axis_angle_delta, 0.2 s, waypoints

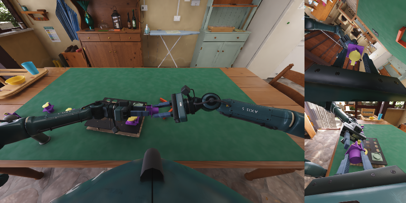R 398 -17 189, 9 94 -34, 97 0 25, 33. L 400 25 187, 0 -100 -1, 87 0 -50, 49. Base. Head 0 44. Camera 111 0 525, 72 0 -70, 0 -100 0

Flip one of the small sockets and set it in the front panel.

right position: 0.0 0.0 0.0; gripper: 0.0
left position: 0.0 0.0 0.0; gripper: 0.9
base: 0.0 0.0 0.0
